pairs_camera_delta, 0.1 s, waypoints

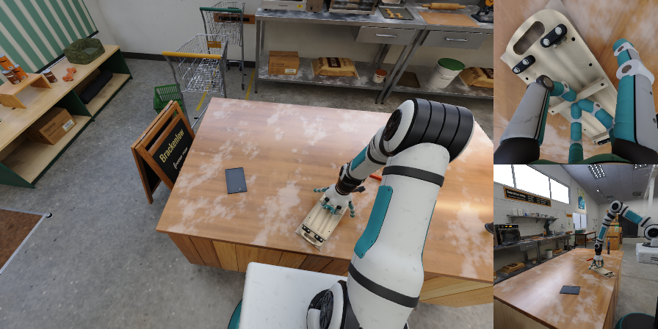R 374 190 960, 0 62 79, -67 59 -46, 7, tips 0 -12 133, 89 -29 145, 6 10 132, -6 10 133, -95 -31 143. Base. Camera 900, 0 -62 -78

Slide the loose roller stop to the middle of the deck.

position x=-14 y=+14 z=-7 rotation rx=+0.1 ry=+0.8 rz=+1.3 grip=-7 thumb thumb_x=+0 thumb_y=+4 thumb_z=-4 index index_x=+0 index_y=+0 index_z=+0 middle middle_x=-1 middle_y=-3 middle_z=-3 ring ring_x=+1 ring_y=-4 ring_z=-3 little little_x=-5 little_y=-2 little_z=-4 | base forward=+0 left=+0 turn_left=+0.0
